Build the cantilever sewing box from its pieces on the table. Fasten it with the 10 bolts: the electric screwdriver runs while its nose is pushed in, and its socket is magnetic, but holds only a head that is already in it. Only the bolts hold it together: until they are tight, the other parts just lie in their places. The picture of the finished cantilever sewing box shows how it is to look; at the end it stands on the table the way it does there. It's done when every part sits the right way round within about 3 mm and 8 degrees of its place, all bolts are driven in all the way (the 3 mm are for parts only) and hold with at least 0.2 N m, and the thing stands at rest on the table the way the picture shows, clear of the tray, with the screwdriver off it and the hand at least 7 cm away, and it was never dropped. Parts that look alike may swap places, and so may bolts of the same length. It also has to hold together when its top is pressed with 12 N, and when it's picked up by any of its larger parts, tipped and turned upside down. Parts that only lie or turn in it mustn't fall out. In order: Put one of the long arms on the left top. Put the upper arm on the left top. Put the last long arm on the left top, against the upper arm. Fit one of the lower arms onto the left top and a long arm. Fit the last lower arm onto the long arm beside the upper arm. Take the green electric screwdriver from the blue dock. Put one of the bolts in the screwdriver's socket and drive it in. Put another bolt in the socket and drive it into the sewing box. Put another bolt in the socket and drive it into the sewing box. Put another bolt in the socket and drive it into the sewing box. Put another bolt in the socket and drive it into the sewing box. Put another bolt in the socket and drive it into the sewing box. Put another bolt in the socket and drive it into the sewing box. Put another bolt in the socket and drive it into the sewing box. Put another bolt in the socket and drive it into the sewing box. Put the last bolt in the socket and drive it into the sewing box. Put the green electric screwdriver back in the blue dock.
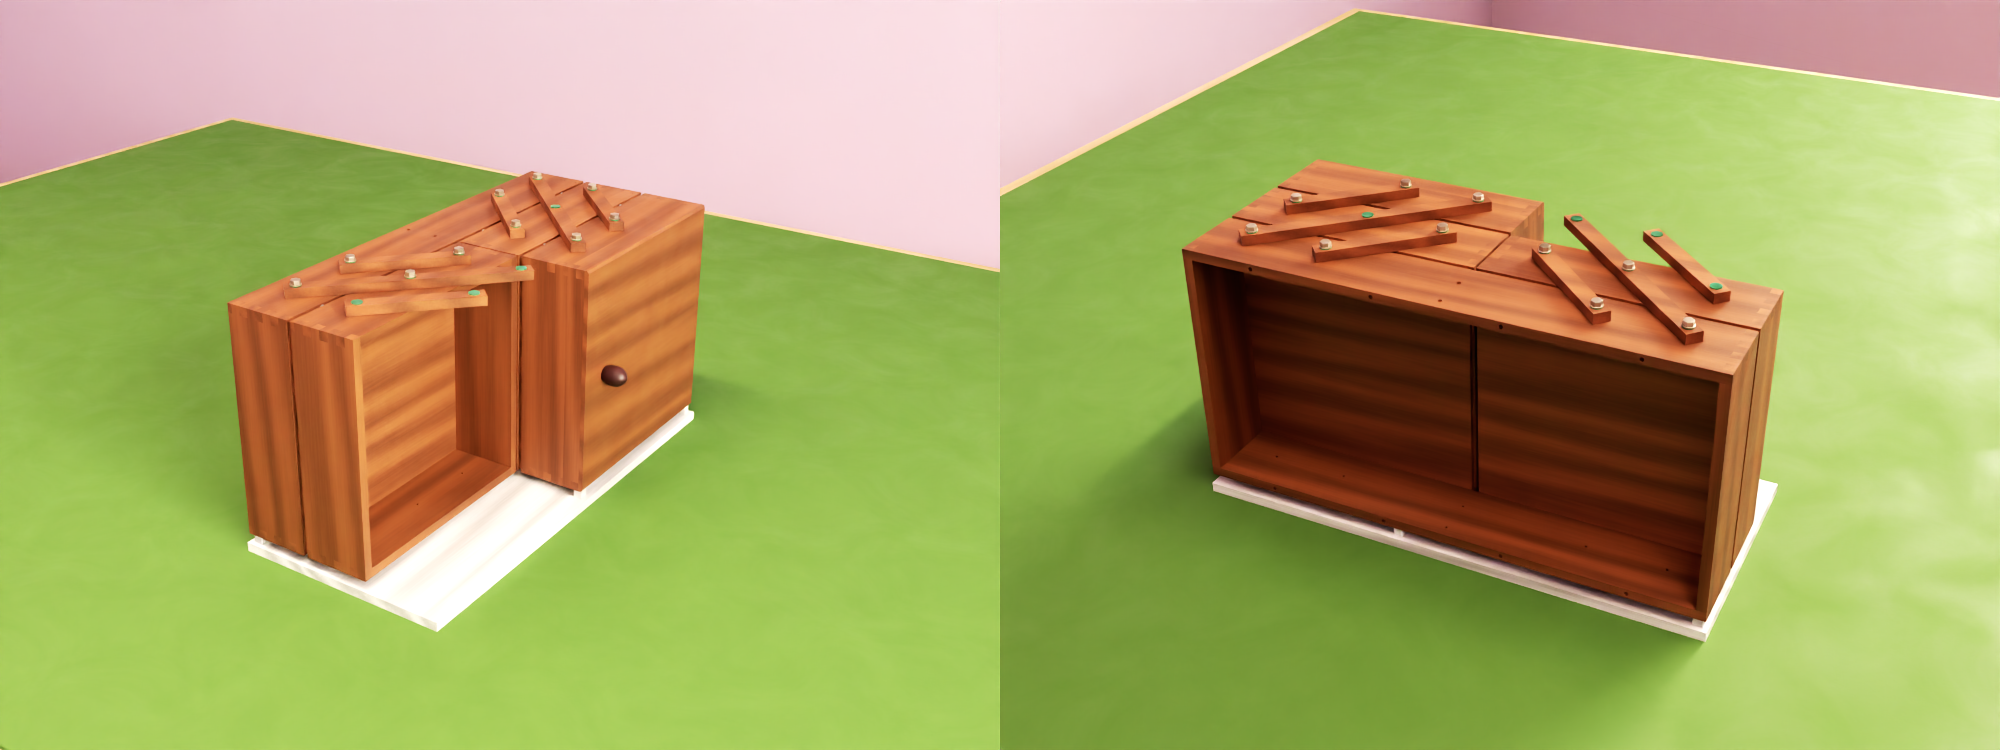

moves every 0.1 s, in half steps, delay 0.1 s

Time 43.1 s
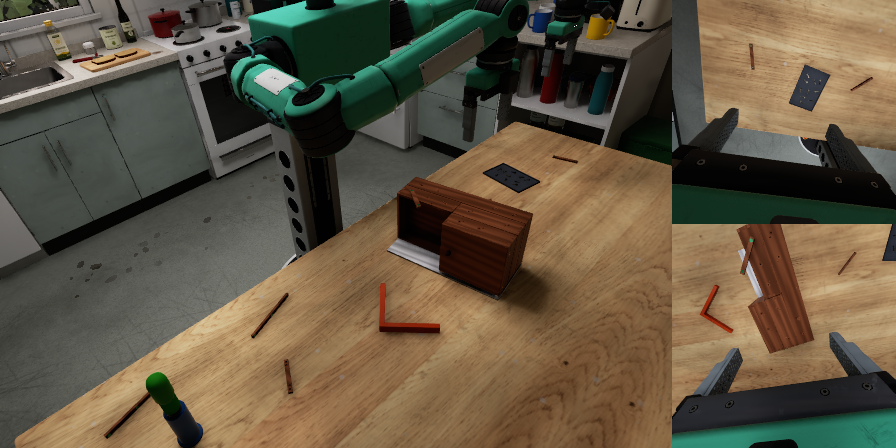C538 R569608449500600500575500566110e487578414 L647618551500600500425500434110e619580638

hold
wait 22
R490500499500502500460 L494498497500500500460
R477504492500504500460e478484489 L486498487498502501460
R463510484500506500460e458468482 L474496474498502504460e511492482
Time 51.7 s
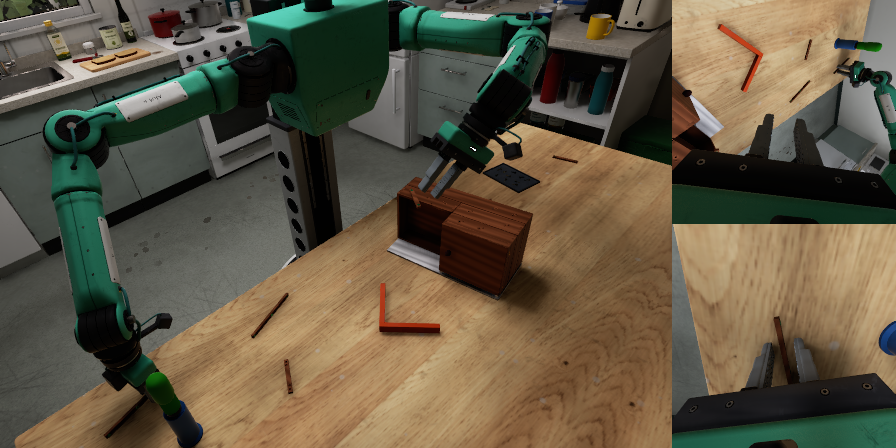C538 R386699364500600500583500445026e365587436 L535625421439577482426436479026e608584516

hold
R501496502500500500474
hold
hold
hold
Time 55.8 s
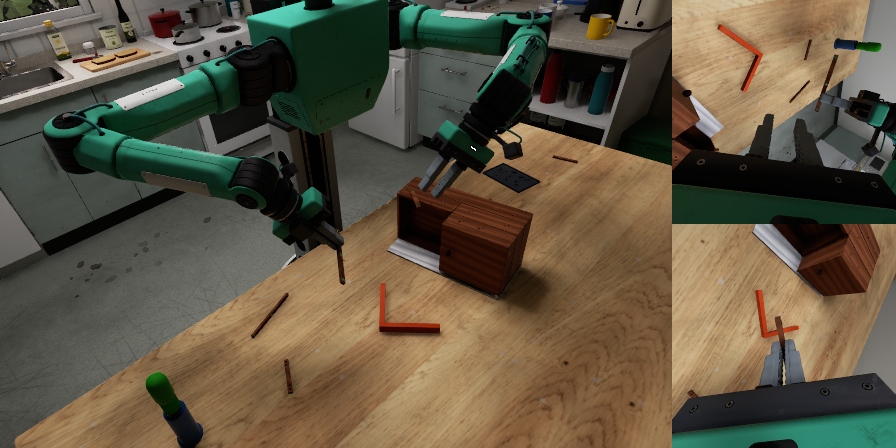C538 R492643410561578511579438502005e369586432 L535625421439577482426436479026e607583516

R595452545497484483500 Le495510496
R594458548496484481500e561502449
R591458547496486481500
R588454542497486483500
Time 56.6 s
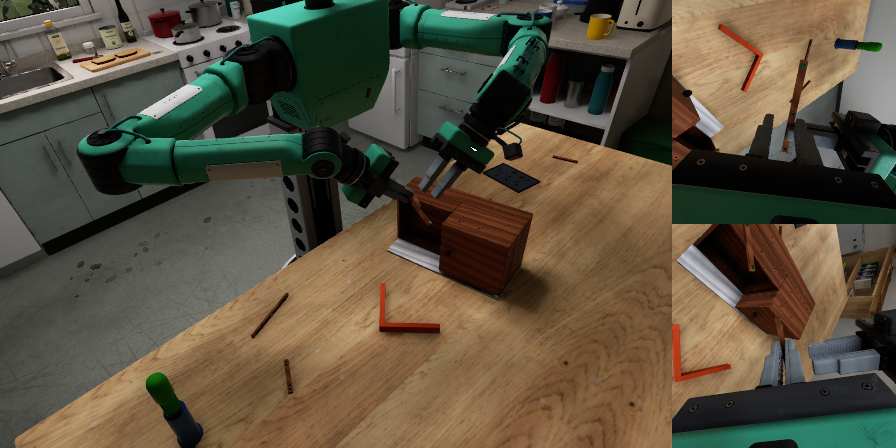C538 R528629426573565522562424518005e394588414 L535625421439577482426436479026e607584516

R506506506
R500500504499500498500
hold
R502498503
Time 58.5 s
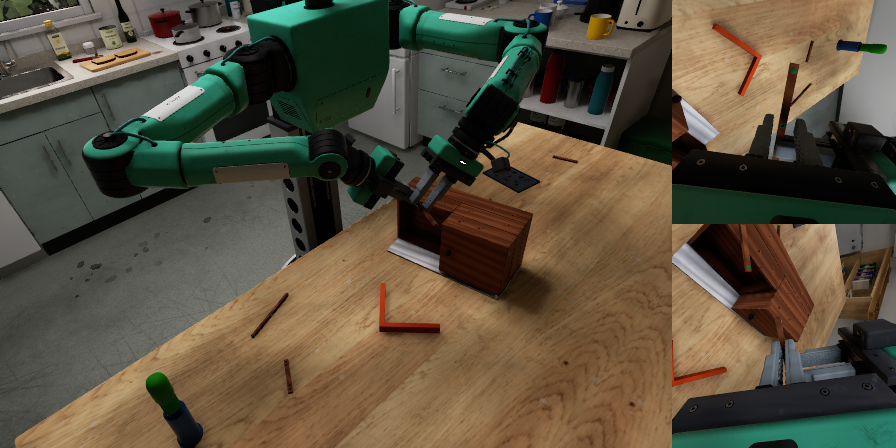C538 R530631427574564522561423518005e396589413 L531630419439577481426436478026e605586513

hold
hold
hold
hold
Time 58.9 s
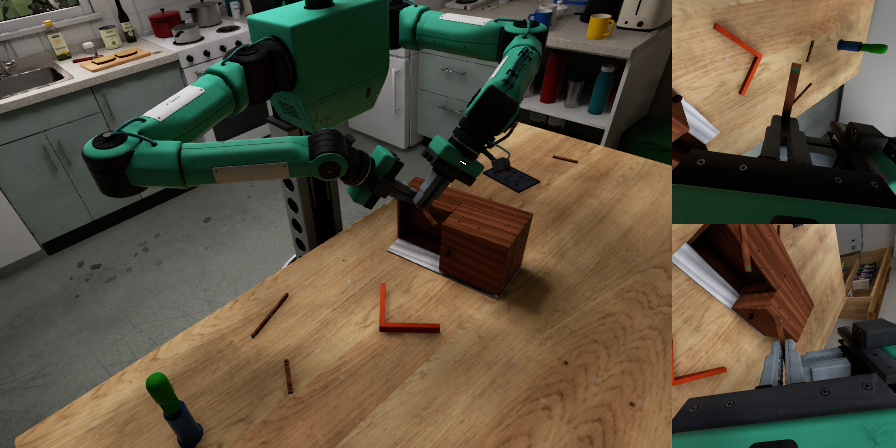C538 R529631427574564522561423518005e396589413 L531630419439577481426437478009e605587513

hold
hold
hold
hold
hold
hold
hold
hold
hold
hold
L499498503
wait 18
R500498504500500500521
hold
hold
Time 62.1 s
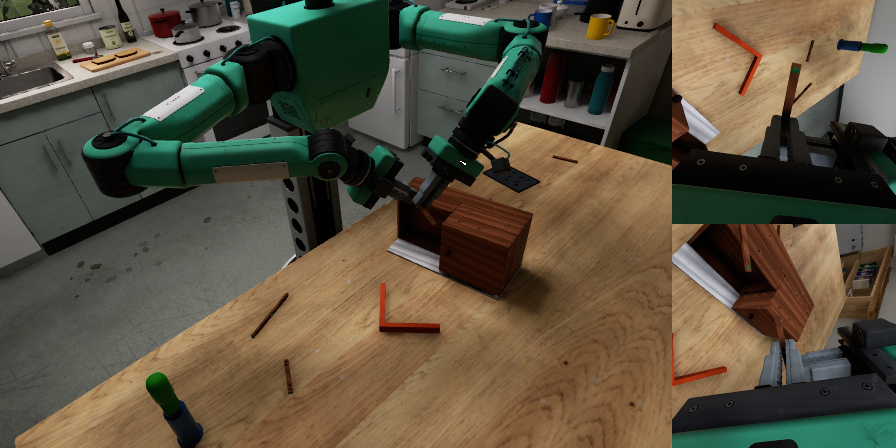C538 R529631427574564522562423518017e396589413 L531630419439577482426436478009e605586513

hold
hold
R497494502
R490486499500500500504
R473482490499500503500
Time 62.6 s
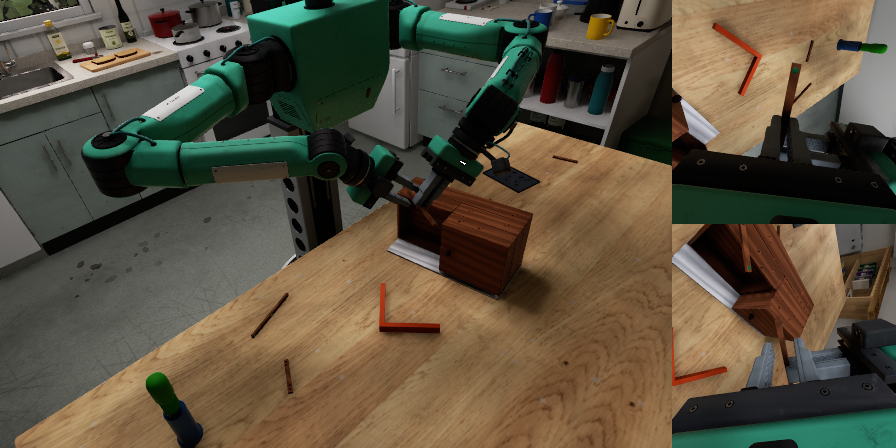C538 R529630427574564522562423518027e396589413 L531630419439577481426436478009e605587513

R452484481498500505500
R439502473495500512500 L500500509501500497500
R432528461495502519500 L503502517501502493500
R430548454493502525500 L508510535502504487500
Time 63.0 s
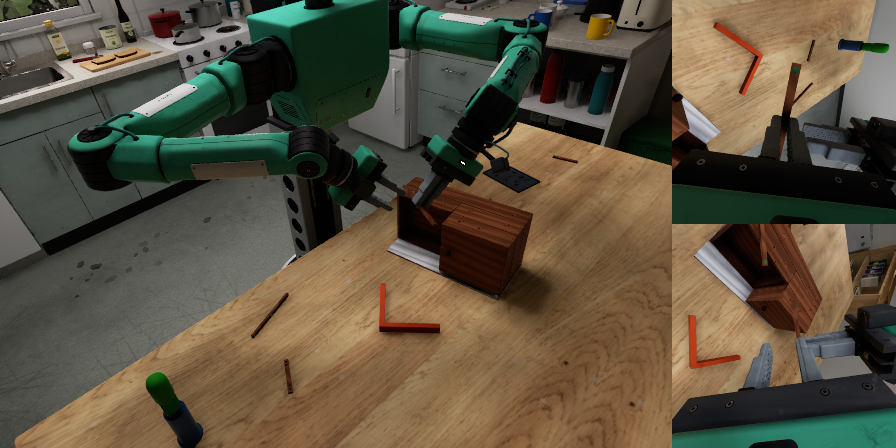C538 R518629421570569520566428519030e388588417 L531631420440578482425438478009e605586513

R430556450492502527500 L513520552504506479500
R429558448492502527500 L517528566506506474500
R428558446492502527500 L520532576507508468500
R428558449492502527500 L525532580508508466500e513454518
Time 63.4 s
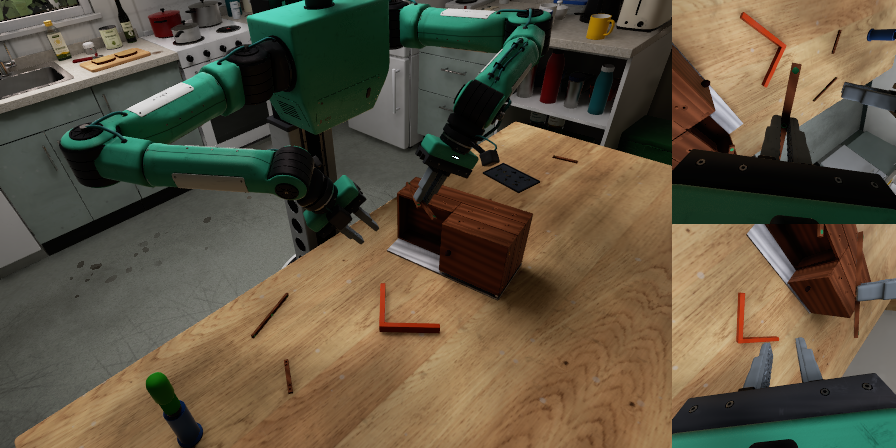C538 R503642410555582516579443521030e382588421 L534636431453587486415451479009e608582517

R429560451493502529500 L525530580508508466500
R427560452493502529500 L525528580509508467500
R426558455492502527500 L522528579507508468500
R425556453492502527500 L521532578506508467500e496460505
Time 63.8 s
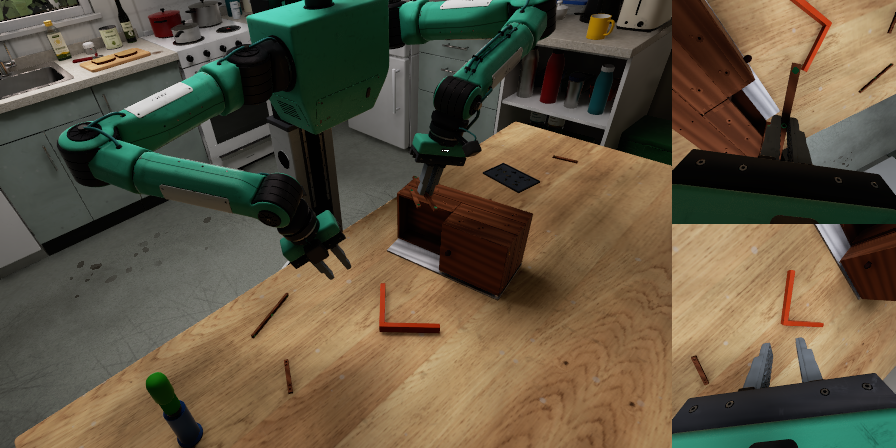C538 R487655399538592511589461522030e380588423 L539643447476597494405475483009e611572521

R426552450491502528500 L518534577507508468500
R426552450491502528500e504500495 L514538566508508473500
R425552453492502527500 L510542547505506481500
R426554455491502526500 L508536526503502489500
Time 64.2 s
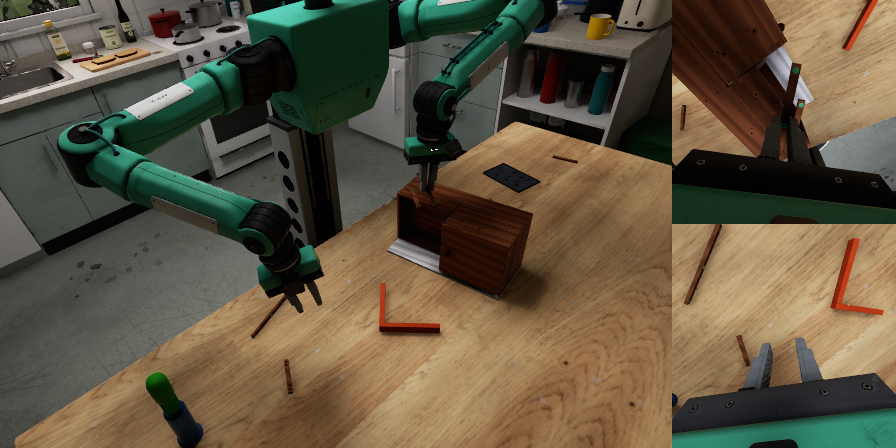C538 R471667388518598505596481523030e379589423 L542651462497600499401497488009e610565522

R429560455491502526500 L501526511
R444556465494502522500 L499512503
R465550479496502514500 L499504503
R482538489497502506500
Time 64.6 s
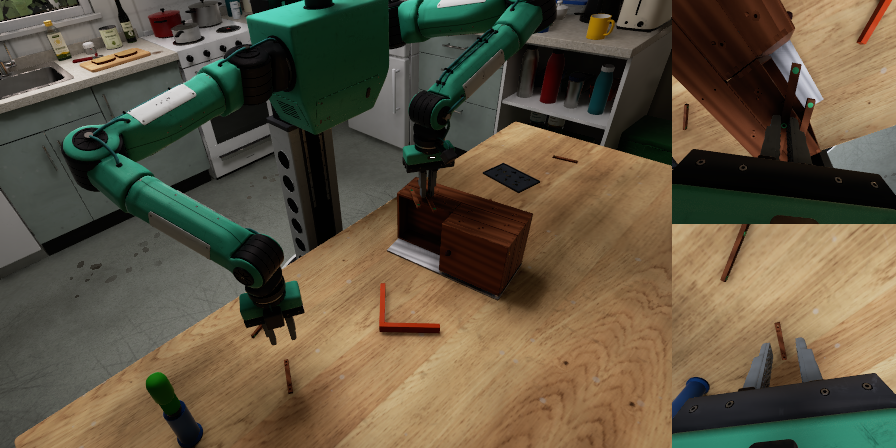C538 R457680379502600501598498522030e381591423 L543656463500600500401500488009e609567520

R494526497498500504500
R500512500
hold
R501498502
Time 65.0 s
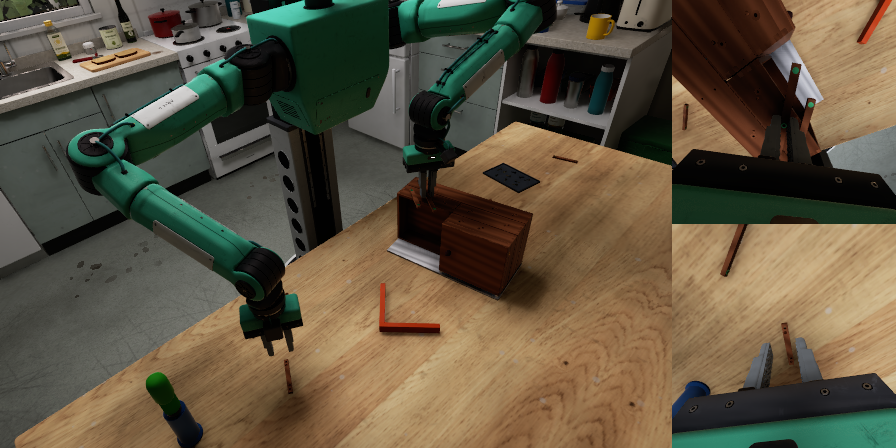C538 R456685377500600500598500522030e383592421 L543656464500600500401500488009e609567520

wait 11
L505504504
L507512505
L505514504
L502512503499500498500
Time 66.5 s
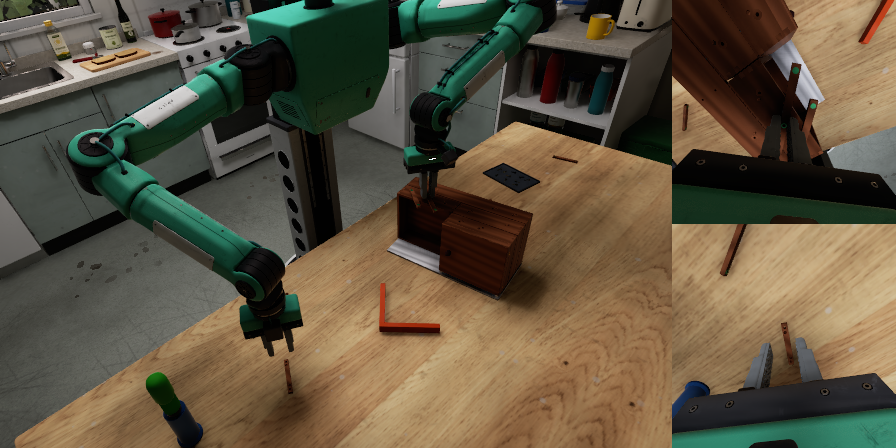C538 R456685377500600500598500522030e383592421 L544657464500600500401500488009e610568521

hold
hold
hold
hold
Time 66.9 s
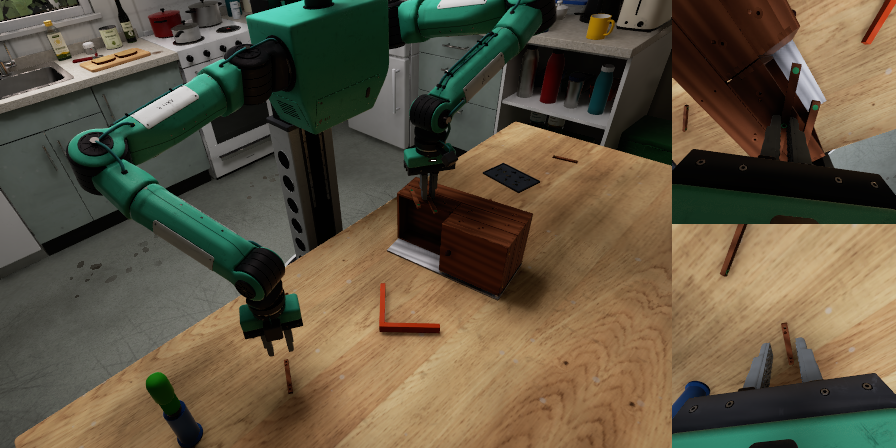C538 R456685377500600500598500522030e383592421 L544658464500600500401500488009e609568520

hold
hold
L502506503
hold
hold
L503506505
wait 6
L502506508
Le497498499
Re504496495 L503506510
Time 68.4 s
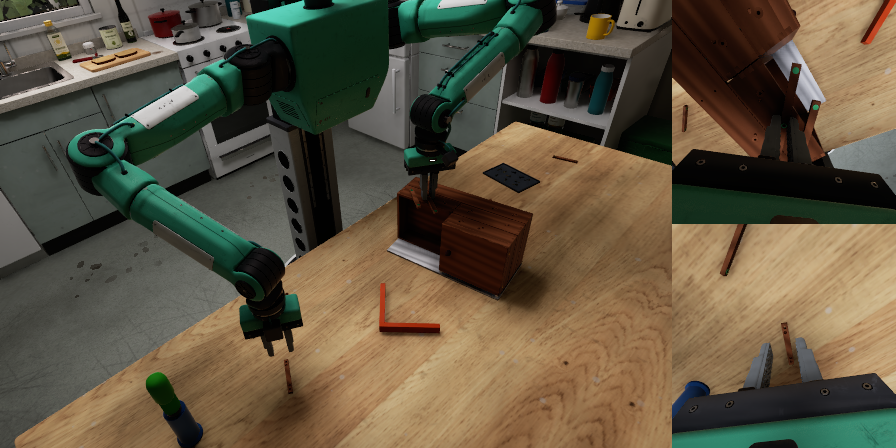C538 R456685377500600500598500522030e383592421 L544658464500600499401500488009e610568521

L502504508
hold
hold
L502502508502500499500
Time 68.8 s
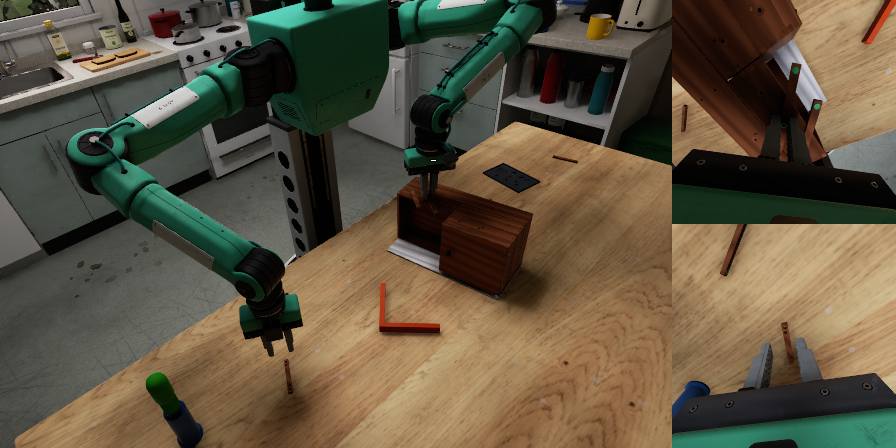C538 R456685377500600500598500522030e383592421 L544658465500600499401500488009e610568521

hold
hold
L501504506502500499514
L501504506502500499512
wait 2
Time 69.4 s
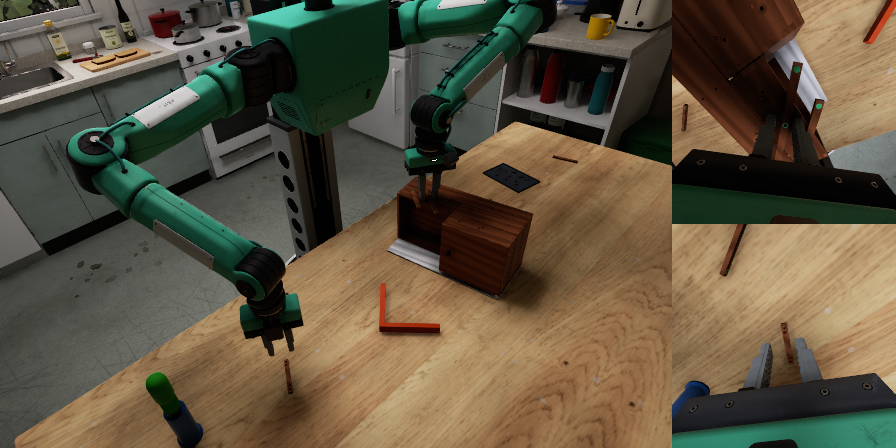C538 R456685377500600500598500522030e383592421 L544659465500600499401500487021e610568521

hold
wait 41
R499498503500500500496
R499504503
R500514500
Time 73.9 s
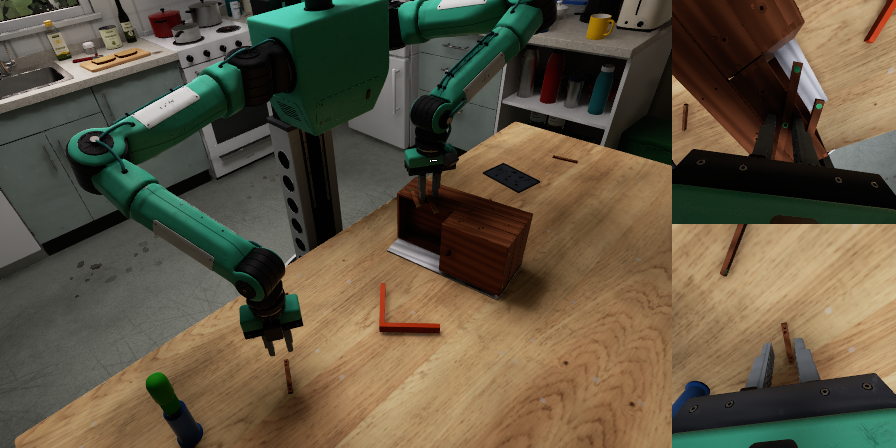C538 R456685377500600500598500522026e383592421 L544659465500600500401500487021e610568521

R502528499
R503542498500502500500
R503546501
R504542502
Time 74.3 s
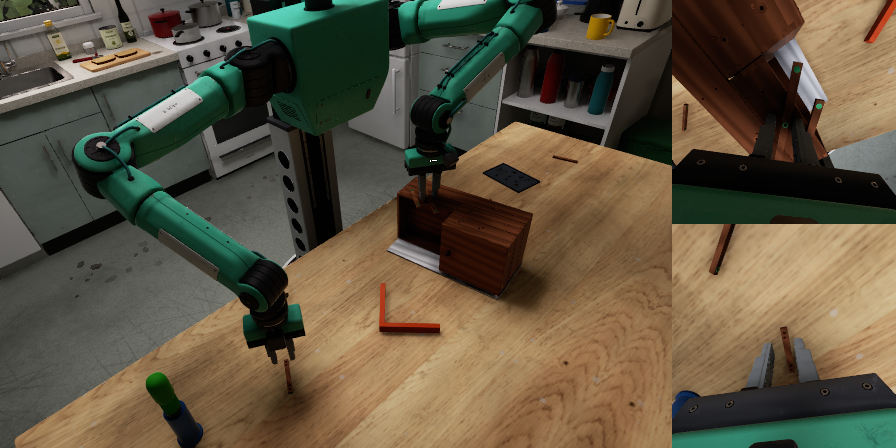C538 R456693377500600500598500521026e385593419 L544659465500600500401500487021e610568521

R500530504
R500518504
R499506503
R499500503
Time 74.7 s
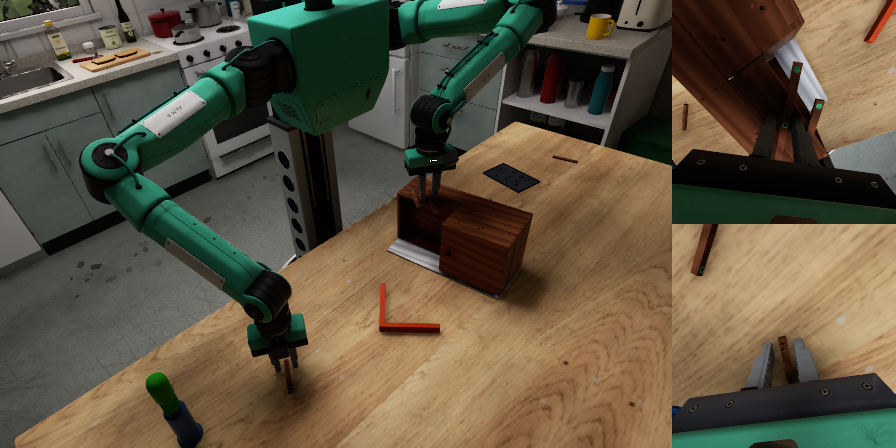C538 R457699377500600500598500521026e388596418 L544659465500600500401500487021e610568521

R499498503500500500474
hold
hold
hold
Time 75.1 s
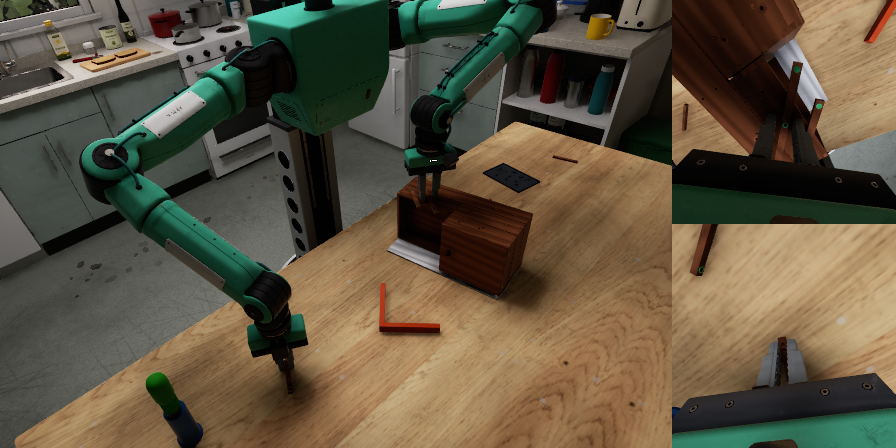C538 R456699377500600500598500521009e388596418 L544659465500600500401500487021e610568521

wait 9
R501492502 L500496504
R501480502 L499486503
R507462508501500497500 L503470501500496504505
R516442516506500494500 L507454501500490512500
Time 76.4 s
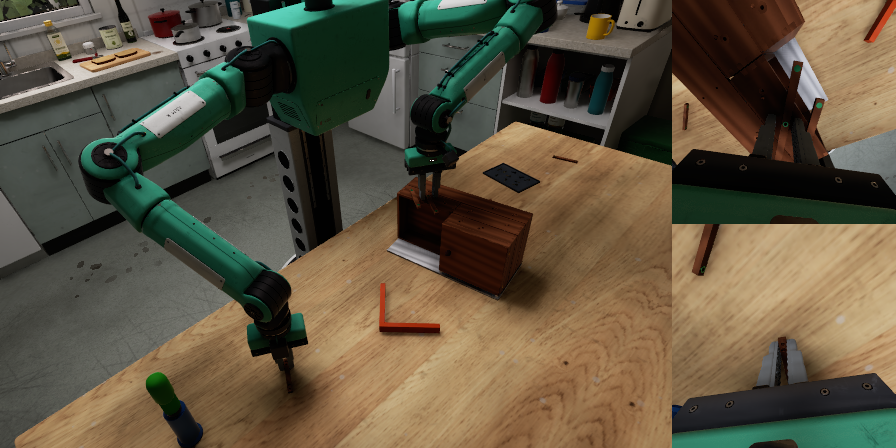C538 R456698377500600500598500521009e387595418 L544658465500600500401500487021e610567521

R535434529514502488500 L513450499499484519500
R558440538521504481500 L515456498498478524500
R574450545527504478500 L517466497499476526500e535512545
R577452551530502476500 L518470499500476528500
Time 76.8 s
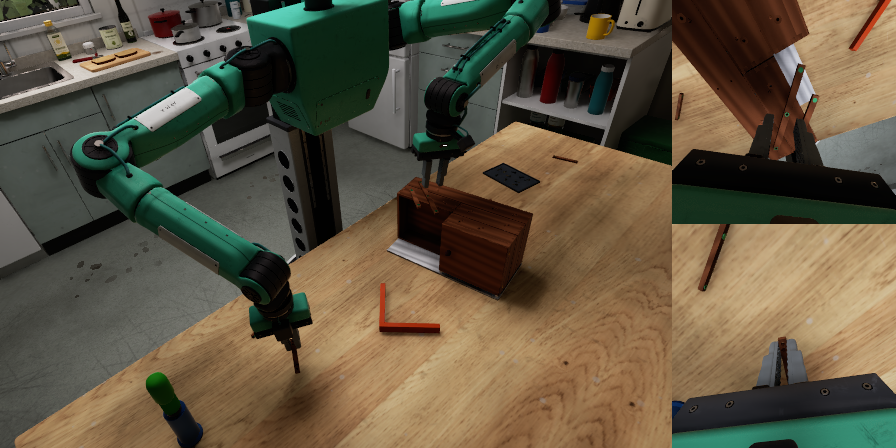C538 R464686382509599509598490519009e385593420 L546648464488599498404488476026e616567529

R574452554529502474500 L518470499500476528500
R571454556529504474500 L520472498499476526500
R573454555529504474500 L519472496499476526500
R574452554529504474500e523502487 L519474496500476528500
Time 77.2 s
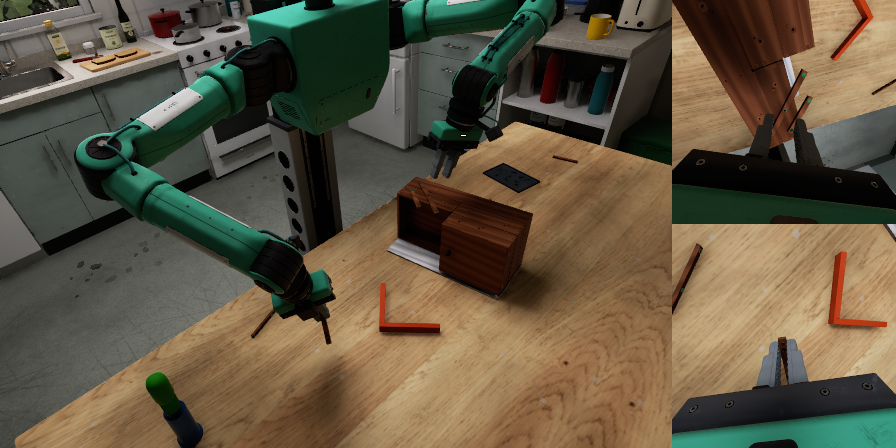C538 R480676393526592530594469512009e388593418 L550642463469595494414469460026e623571539

R575450556527504475500 L518474495500476528500
R573446555527504475500 L520472495499476526500
R571444556529504474500 L519472496499476526500
R567440554529504474500 L520470495497476527500
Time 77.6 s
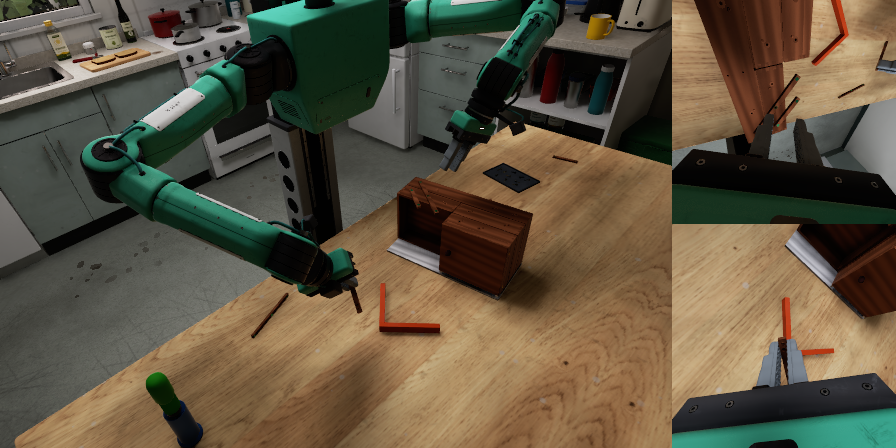C538 R496666404543578546587451501009e391594416 L555637462452587487430453446026e628576549

R566440552529502474500 L520470495498474529500
R566442552529502474500 L520468495500476528500
R567442554530504476500e527514487 L520468495499476526500
R566444552528504477500 L520468495499476526500e509516536
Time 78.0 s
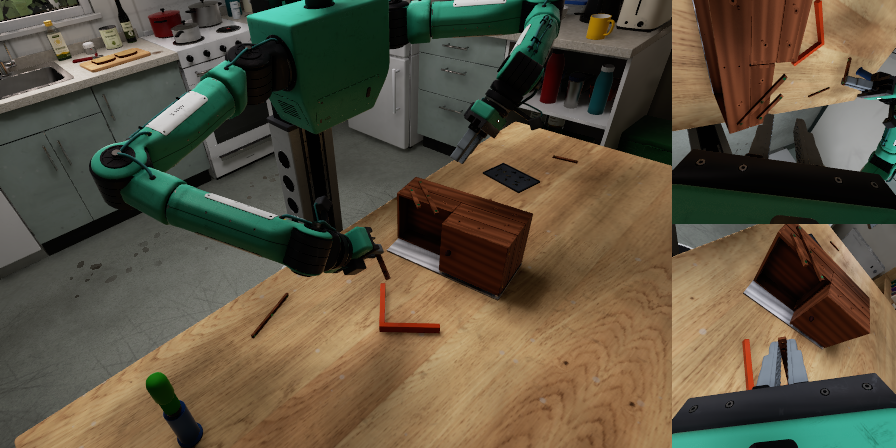C538 R511653415557557560577437487009e395597414 L559630460439576476452441435026e631581558

R569442553527504475500 L520470495499476526500
R571440552529504474500e537526488 L519468494499476526500
R572440554529504474500 L519470494500476528500
R567440554527504475500 L520474495498476529500
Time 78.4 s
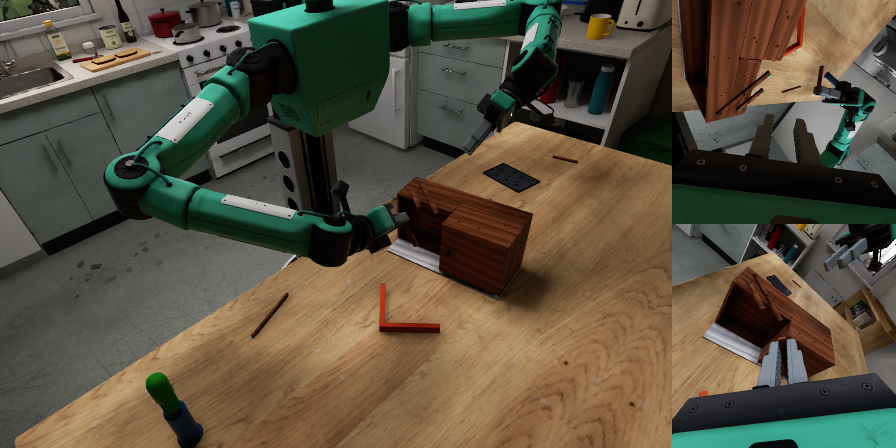C538 R526641426566532568564429471009e401602412 L563624458431563464477434429026e633584566

R564442551527504475500 L523472496497476527500
R566442548529504474500 L522468494499474526500
R568446547529504474500e555550496 L521468493499476526500
R570448543529504474500 L522470494499478526500
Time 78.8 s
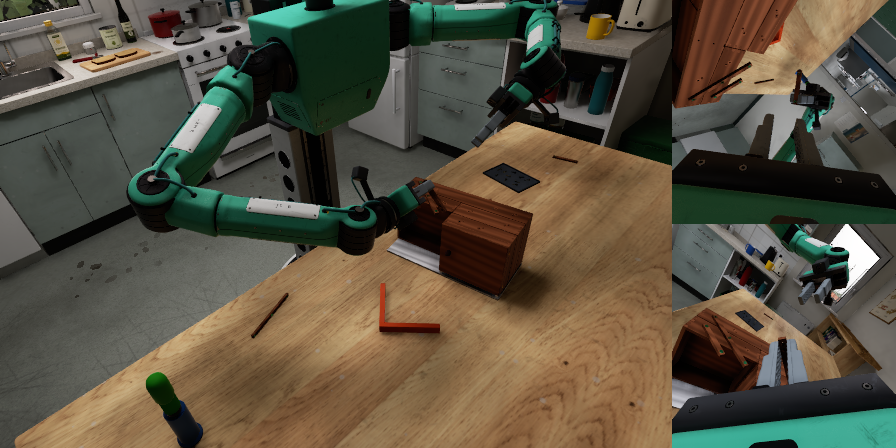C538 R540629437571504570550426454009e410610410 L568618457428548450504431428026e634589574

R569450541527504475500 L520474495499480523500
R565452546528504477500 L515482498498484517500
R557454544525504479500e562586525 L507488501499490510500
R549460541517504486500e556582530
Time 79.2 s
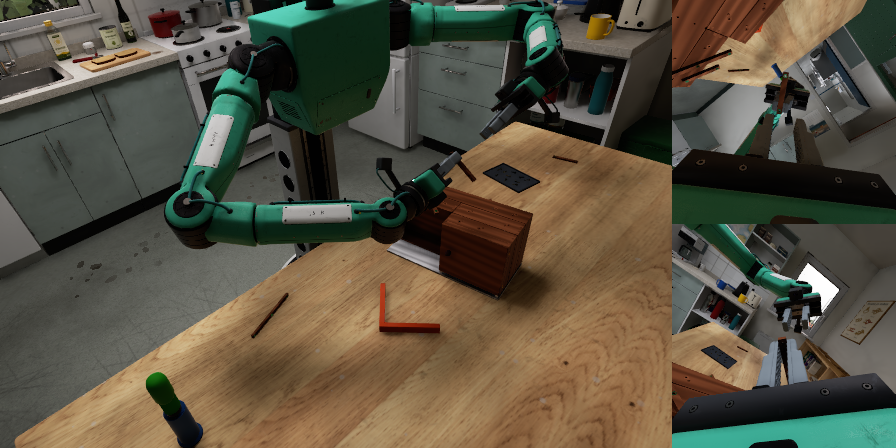C538 R556618446571477566535430438009e423623411 L573613455429536439526433430026e634592579

R537468532511502491500
R523478524
R512488514 L498498501
hold
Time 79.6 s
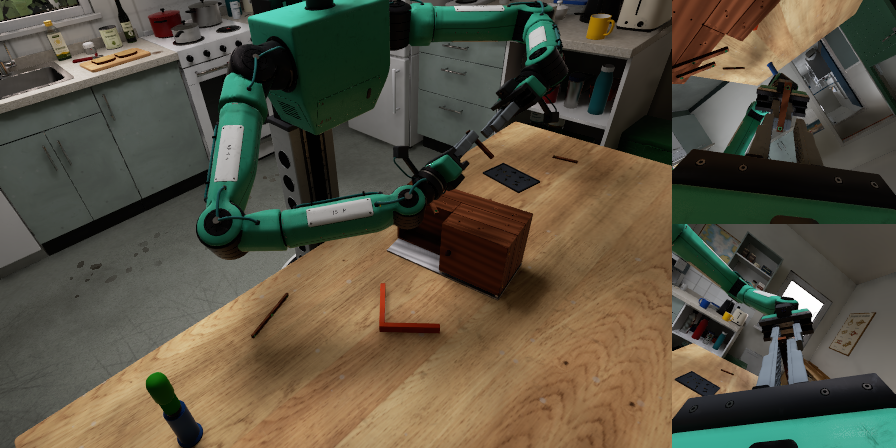C538 R564612453570466562529434431009e432635416 L573612455430534438528433431026e634592580

R499498503
hold
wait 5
L496500498
L492502493
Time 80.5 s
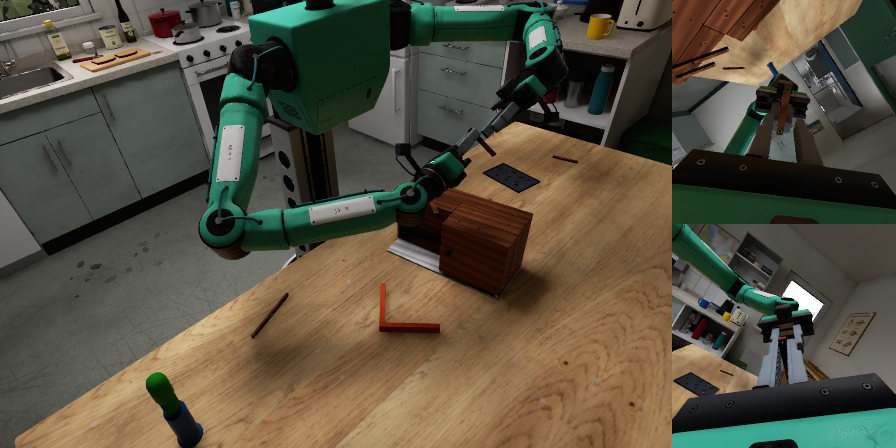C538 R565611453570466562529434431009e433635416 L573612455430535438528433431026e634592580

L486508487501500502500
L478512482
L478512481
L482508485
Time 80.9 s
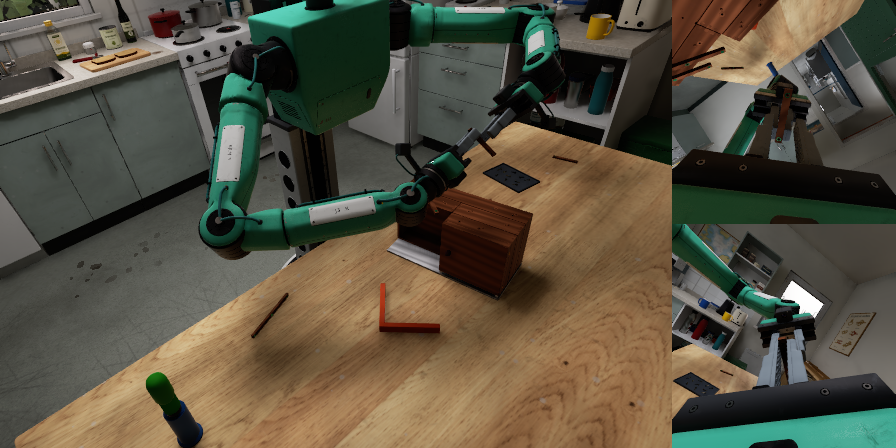C538 R565611453570466562529434431009e433635416 L570614452429534438529434431026e634593576

L491504492
L495502498
hold
hold
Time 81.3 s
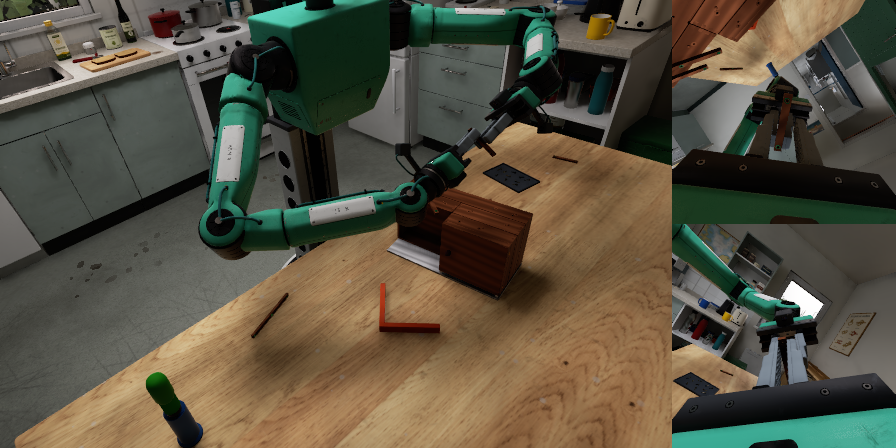C538 R565611453570466562529434431009e433635415 L568616450429534438529434431026e634594573

L498498501500500500474
hold
hold
hold
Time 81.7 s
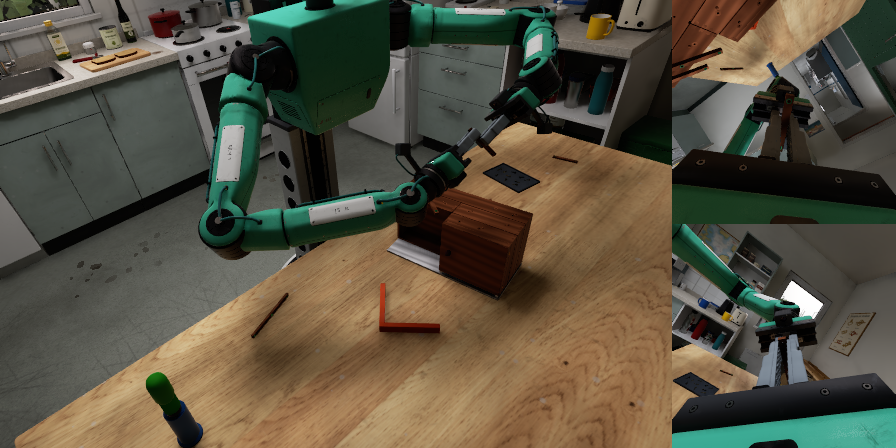C538 R565611453570466562529434431009e433635415 L568616450429534438528434431008e634594573

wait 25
R498500504500500500517
hold
hold
hold
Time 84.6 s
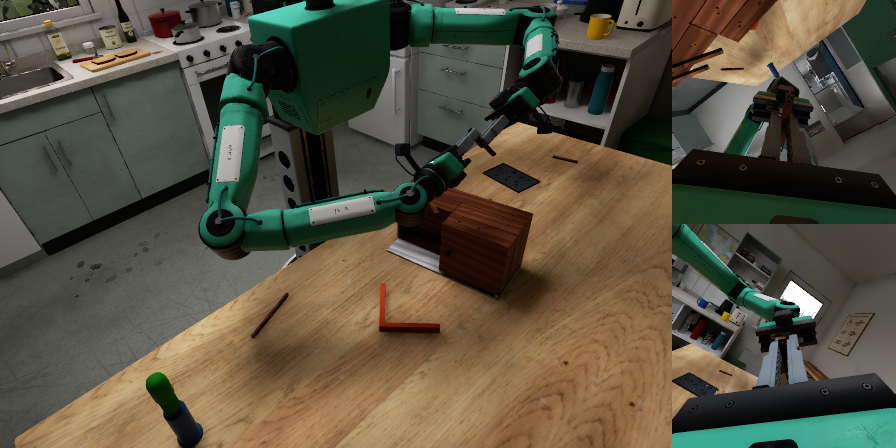C538 R565611453570466562529434431009e433635416 L568616450429535439528434430008e634594573

hold
hold
R496498500
R489502493
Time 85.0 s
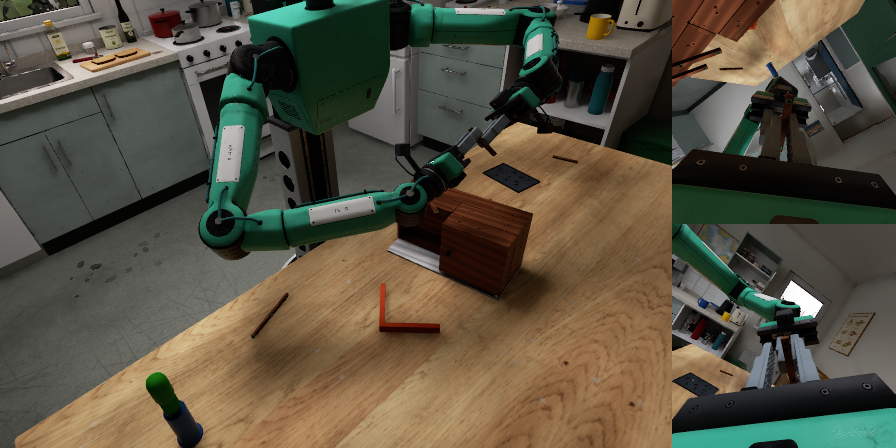C538 R565611454570466562529434431026e433635416 L568615450429534438529434431008e634594573

R476508486498500501504
R458518475497502506500
R444526470492502514500 L497500502502500499500
R432536474487504521500e424444488 L497506502506500494500
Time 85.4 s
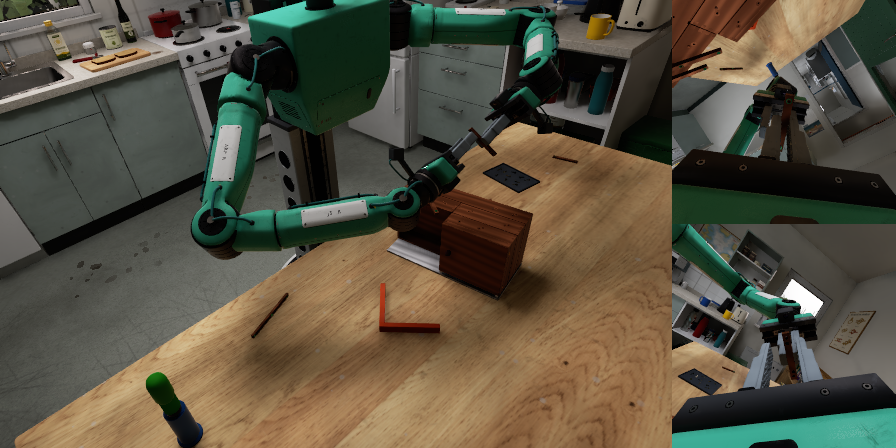C538 R560613450572468562530434431030e427634416 L568616450429534438529434431008e634594573

R429542480484504528500 L498514501511498487500
R429544485481506531500 L499524498519498480500
R432544486482506533500 L501532497524496477500e495430464
R434544485482506533500e436428500 L502534499525496475500
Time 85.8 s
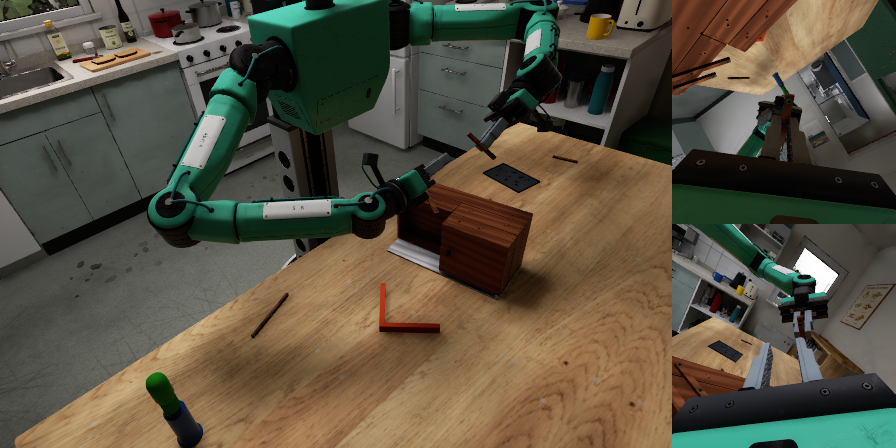C538 R546622445578489562540433438030e410620414 L568619450433545441524438426008e634587570

R432542486482504533500 L504534502525496475500e486428460
R430546487482504533500 L504538502526496474500
R429542485482504533500 L503528498526496474500
R428548486482506533500 L503532498526498474500
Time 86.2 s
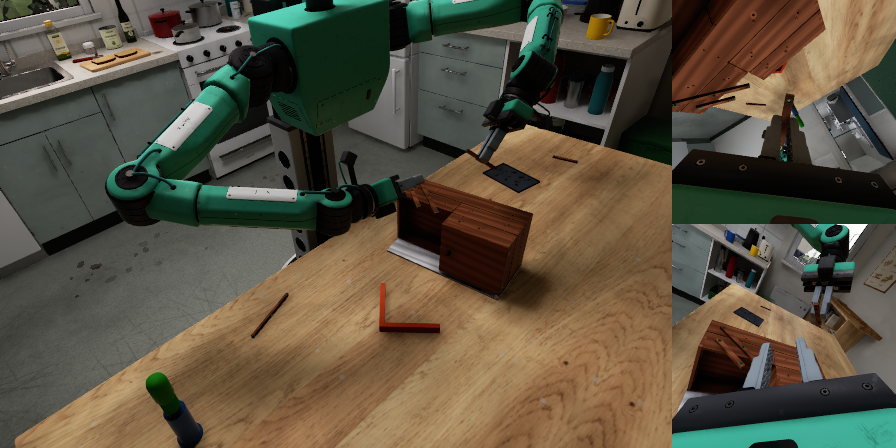C538 R531632441580517558554437444030e396606415 L569627449445566450516449415008e631572562

R428550486482506533500 L506534499525498475500
R428548486482504533500 L507534501525496475500
R427544484482504533500 L505534502525496475500
R426542482480504534500 L507532501524496473500e462456437
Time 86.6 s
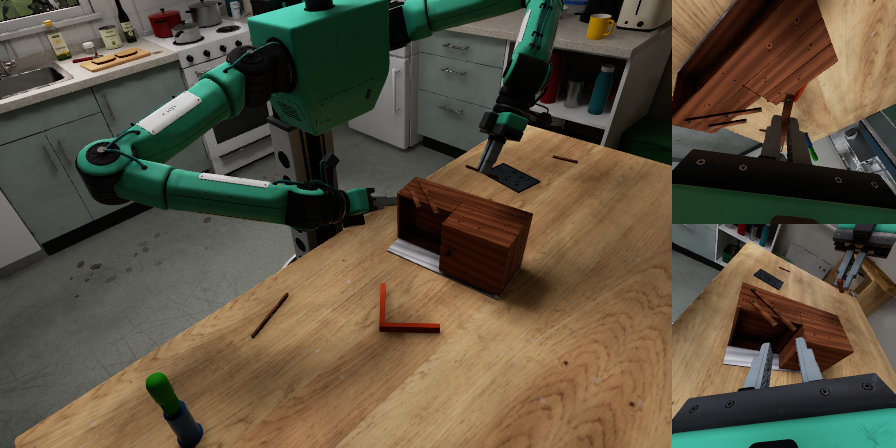C538 R515643438575543551566445449030e384596420 L570634448460584463510464407008e625561551

R426542482480506534500 L507532501525496475500
R426542482482506533500 L506530503525496475500
R426542482482506533500 L506534503526498474500
R426540482482504533500 L508532502525498475500e448482433
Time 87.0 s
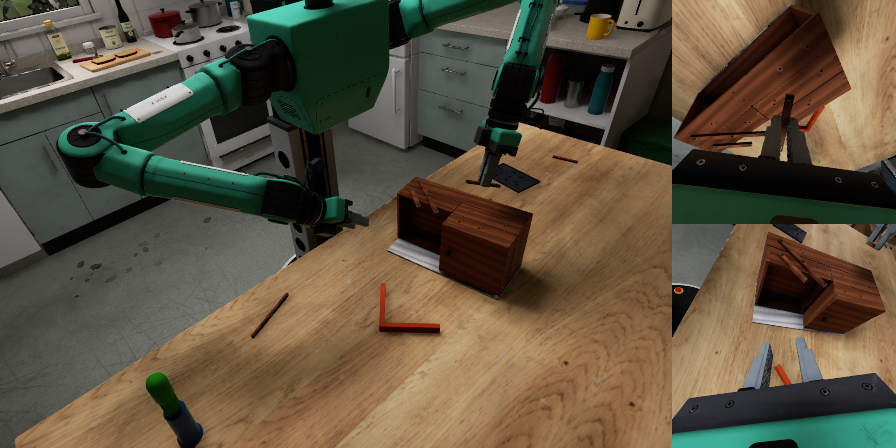C538 R499652433563566540576456453030e376590426 L571642448478595479507480402008e617553539

R423540482482504533500 L506538503523496476500
R424542483482504533500 L504544502519496478500
R422540484480506534500 L503544501515498482500
R421536483480506534500 L503536501508500491500
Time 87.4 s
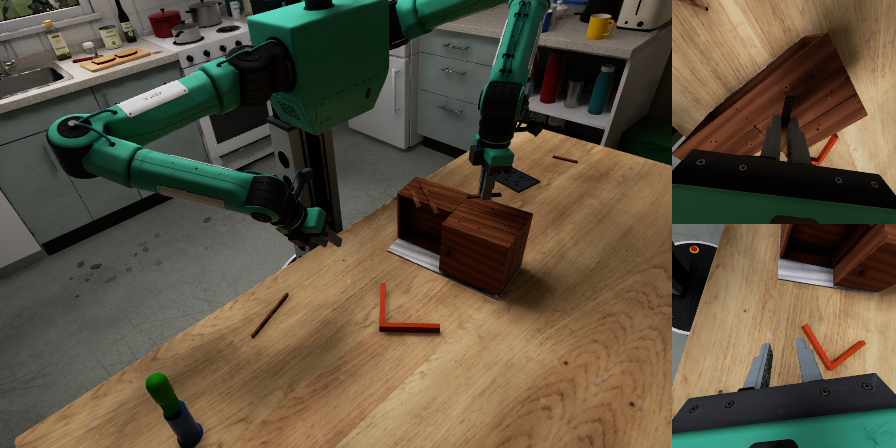C538 R483661429546584529584469455030e370588432 L573650448496600496507496400008e607550525

R420532481482506533500 L501522502503500498500
R423536482482506533500 L501508502
R424538483482506533500
R424540483482504533500
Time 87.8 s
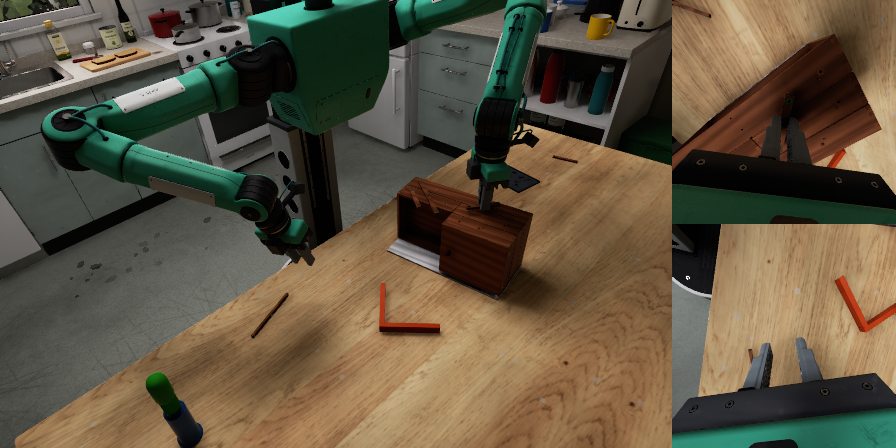C538 R465670424525596515587484454030e366586436 L573656447500600500507500400008e605553521

R428540483483504530500
R440544488486504524500
R456544495489504518500
R477534499494502510500
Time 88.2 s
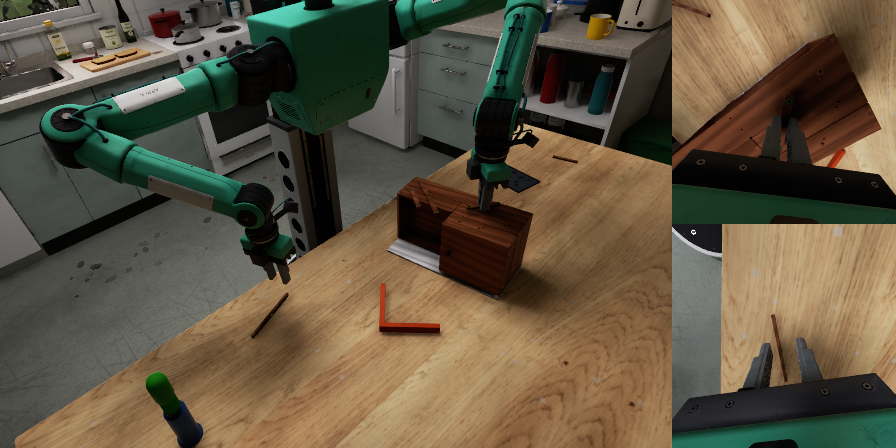C538 R450679421505600502588497452030e365585437 L573656447500600500507500400008e605553521

R492522502
L500500504
R502500503
hold
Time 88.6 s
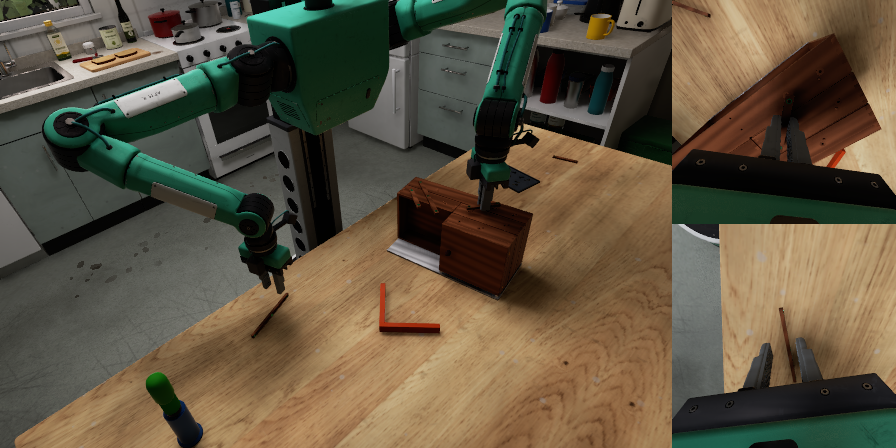C538 R447685420500600500587500451030e366586436 L573656447500600500507500400008e605553521

hold
hold
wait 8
L500504504
L500510504e506518499
